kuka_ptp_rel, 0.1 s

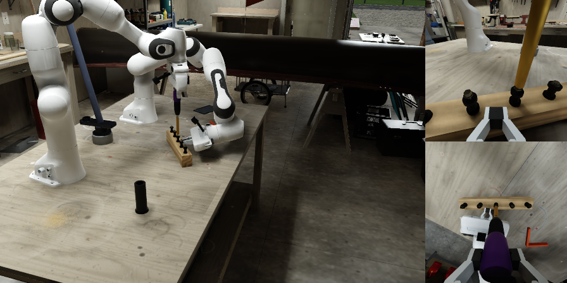R joints 36 -4 10 130 0 55 11, 410 4 1048, 0 -1 -100, -58 82 -1, 34. L joints -8 66 41 91 21 87 45, 450 -15 829, -89 -42 -19, -43 90 0, 0. Camera 1007 -1458 1511, -26 88 -40, 96 29 2

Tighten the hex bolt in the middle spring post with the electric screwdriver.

R: PTP_REL {A1 -0.02, A2 -0.02, A3 -0.02, A4 0.09, A5 0.00, A6 -0.07, A7 -0.04}
R: GRIP(24.6)
